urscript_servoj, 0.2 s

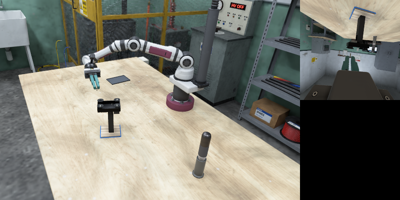R joints 34 71 49 20 131 7, 499 -74 200, 18 96 -20, -98 18 -1, 6. Camera 830 913 728, -48 -72 -50, -85 52 6
servoj([0.5911, 1.2315, 0.8575, 0.3470, 2.2904, 0.1201])
rq_move(236)

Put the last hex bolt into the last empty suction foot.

servoj([0.5826, 1.2336, 0.8681, 0.3596, 2.2771, 0.1193])
rq_move(244)
